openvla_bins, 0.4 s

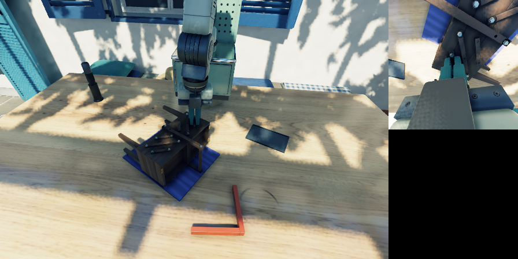R 1 -32 593, -1 72 69, -100 0 -2, 8. Camera 502, 1 -75 -66

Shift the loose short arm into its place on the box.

129 124 125 127 127 127 16
